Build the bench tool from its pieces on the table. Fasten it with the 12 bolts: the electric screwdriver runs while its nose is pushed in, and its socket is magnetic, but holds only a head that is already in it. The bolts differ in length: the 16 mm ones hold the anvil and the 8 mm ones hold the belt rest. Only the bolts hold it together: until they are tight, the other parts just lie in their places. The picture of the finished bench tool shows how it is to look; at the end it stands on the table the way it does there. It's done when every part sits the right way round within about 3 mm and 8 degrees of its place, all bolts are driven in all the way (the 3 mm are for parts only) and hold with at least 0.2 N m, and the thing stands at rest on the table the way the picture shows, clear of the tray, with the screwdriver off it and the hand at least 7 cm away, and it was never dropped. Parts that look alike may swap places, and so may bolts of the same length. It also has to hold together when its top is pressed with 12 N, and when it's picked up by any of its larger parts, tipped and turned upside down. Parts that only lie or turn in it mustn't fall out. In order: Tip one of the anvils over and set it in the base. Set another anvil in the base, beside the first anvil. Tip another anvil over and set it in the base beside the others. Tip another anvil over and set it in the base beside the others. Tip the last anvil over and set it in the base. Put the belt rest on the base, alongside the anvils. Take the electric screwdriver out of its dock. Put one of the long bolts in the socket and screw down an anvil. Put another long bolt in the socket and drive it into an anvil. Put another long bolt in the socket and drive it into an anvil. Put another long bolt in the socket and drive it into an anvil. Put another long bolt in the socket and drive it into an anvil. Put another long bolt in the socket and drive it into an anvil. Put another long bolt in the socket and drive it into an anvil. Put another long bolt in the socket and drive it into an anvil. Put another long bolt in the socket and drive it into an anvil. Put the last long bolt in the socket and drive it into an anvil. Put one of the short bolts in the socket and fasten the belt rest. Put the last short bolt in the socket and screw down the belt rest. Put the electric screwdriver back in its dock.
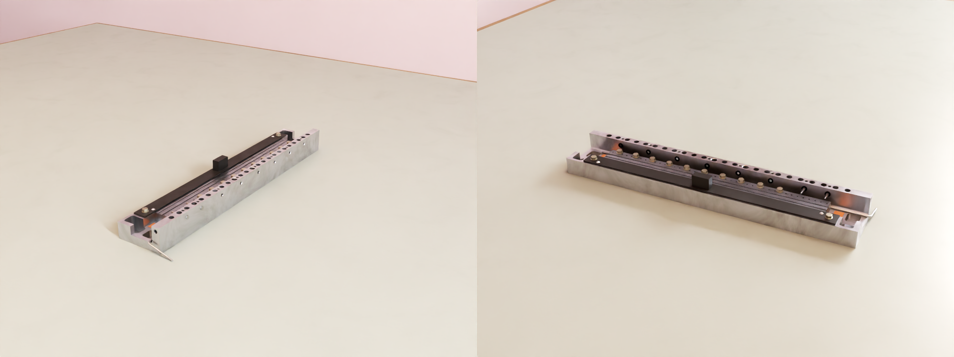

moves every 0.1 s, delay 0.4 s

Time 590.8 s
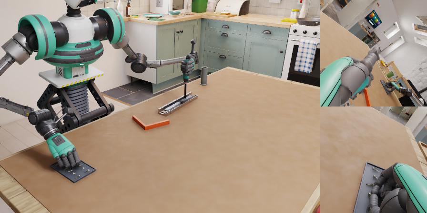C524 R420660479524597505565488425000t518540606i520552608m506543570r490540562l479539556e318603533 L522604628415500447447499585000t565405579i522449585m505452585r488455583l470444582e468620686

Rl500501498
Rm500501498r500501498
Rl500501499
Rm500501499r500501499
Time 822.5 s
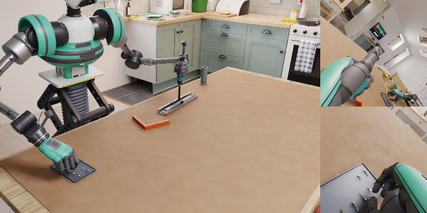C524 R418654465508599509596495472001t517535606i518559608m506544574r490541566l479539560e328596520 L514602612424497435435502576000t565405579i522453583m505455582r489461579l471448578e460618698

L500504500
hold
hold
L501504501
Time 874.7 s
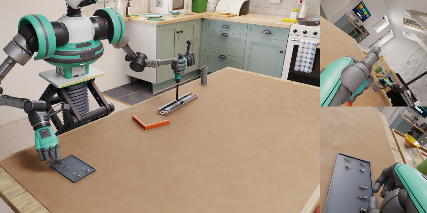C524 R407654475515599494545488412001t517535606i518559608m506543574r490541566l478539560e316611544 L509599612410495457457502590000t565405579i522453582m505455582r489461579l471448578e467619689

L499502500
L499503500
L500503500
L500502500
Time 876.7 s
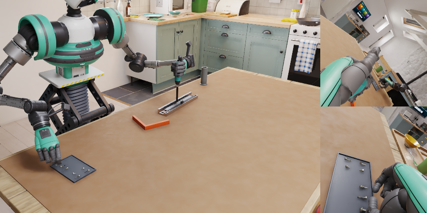C524 R407653475515599494545488412001t517535606i518559608m506543574r490541566l478539560e316611544 L509601613410496457457503590000t565405579i522453582m505455582r489461579l471448578e466620689

L500503500
L500504500
hold
L501503500
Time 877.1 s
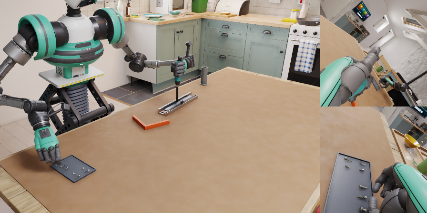C524 R407654475515599494545488412001t517535606i518559608m506543574r490541566l478539560e316611544 L508602613410496457457503590000t565405579i522453582m505455582r489461579l471448578e466620689

L501503500
L501504500
hold
hold
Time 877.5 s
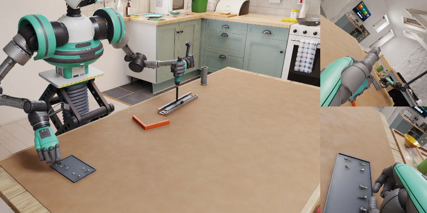C524 R407654475515599494545488412001t517535606i518559608m506543574r490541566l478539560e316611544 L508602613410497457457503590000t565405579i522453582m505455582r489461579l471448578e466620689

hold
L501504500
hold
hold
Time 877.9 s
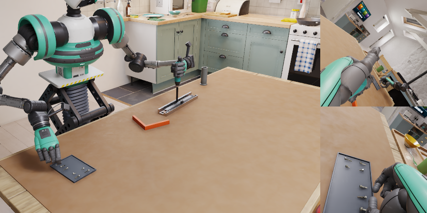C524 R407654475515599494545488412001t517535606i518559608m506543574r490541566l478539560e316611544 L508602613410497457457503590000t565405579i522453582m505455582r489461579l471448578e466620689

L500504500
hold
hold
hold
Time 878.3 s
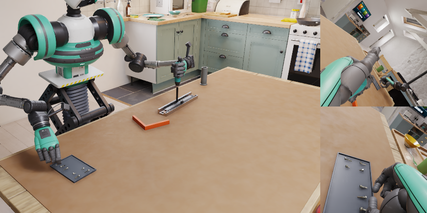C524 R407654475515599494545488412001t517535606i518559608m506543574r490541566l478539560e316611544 L508603613410497457457503590000t565405579i522453582m505455582r489461579l471448578e466620689

L501504500
hold
hold
hold
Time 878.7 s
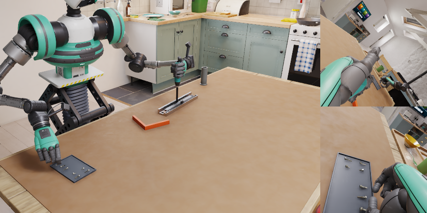C524 R407654475515599494545488412001t517535606i518559608m506543574r490541566l478539560e316611544 L508603613410497457457503590000t565405579i522453582m505455582r489461579l471448578e466620689

L501504500
hold
hold
L501504500
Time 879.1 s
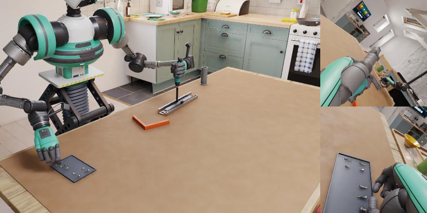C524 R407654475515599494545488412001t517535606i518559608m506543574r490541566l478539560e316611544 L508603613410497457457503590000t565405579i522453582m505455582r489461579l471448578e466620689

hold
hold
hold
L501504500
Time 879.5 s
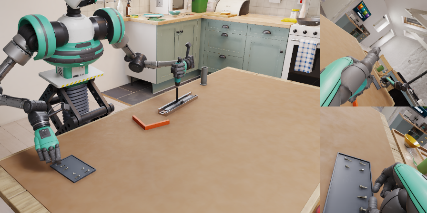C524 R407654475515599494545488412001t517535606i518559608m506543574r490541566l478539560e316611544 L508603612410497457457503590000t565405579i522453582m505455582r489461579l471448578e466620689

hold
hold
L500504500
hold
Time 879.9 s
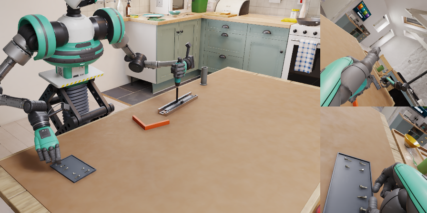C524 R407654475515599494545488412001t517535606i518559608m506543574r490541566l478539560e316611544 L508604612410497457457503590000t565405579i522453582m505455582r489461579l471448578e466620689

L501504501
hold
L501504500
hold
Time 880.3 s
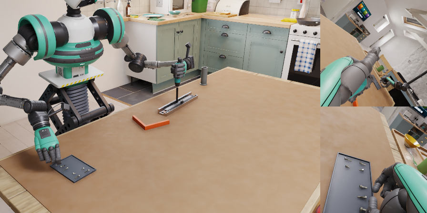C524 R407654475515599494545488412001t517535606i518559608m506543574r490541566l478539560e316611544 L508604612410497457457503590000t565405579i522453582m505455582r489461579l471448578e466620689

hold
hold
Ll500501499
hold
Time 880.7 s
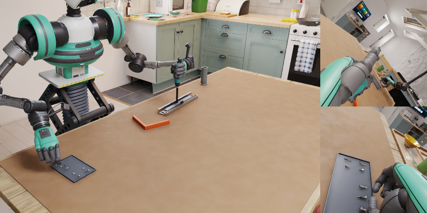C524 R407654475515599494545488412001t517535606i518559608m506543574r490541566l478539560e316611544 L508604613410497457457503590000t565405579i522453582m505455582r489461579l471448578e466620689

L501504500
hold
hold
hold
